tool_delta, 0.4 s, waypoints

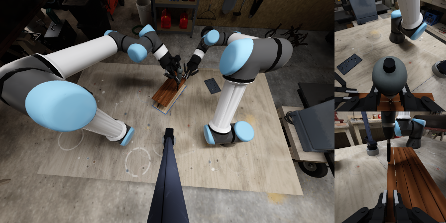R 147 685 568, -49 49 -72, -83 0 56, 10. L 66 557 457, 61 68 -40, -56 1 -83, 31. Camera 839, 0 93 37, 100 0 0

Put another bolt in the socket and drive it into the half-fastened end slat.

R500484462498489505500 L500500499500500500479
